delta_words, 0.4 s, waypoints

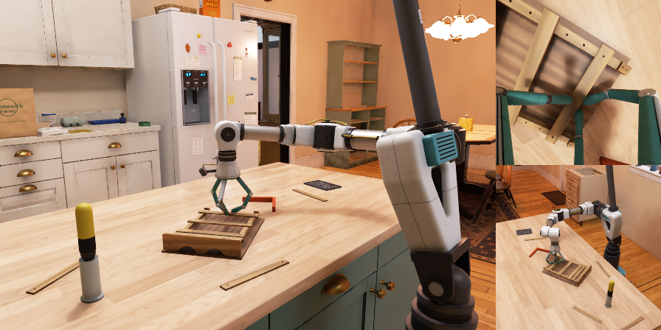R -69 435 1225, 0 100 -1, 25 0 97, 21, tips 0 -19 167, 13 9 167, -13 9 167. Base. Camera 446, 0 20 98, 100 1 0

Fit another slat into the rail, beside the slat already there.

R up 5 close 15t500504498i500496499m499497500 B500500500
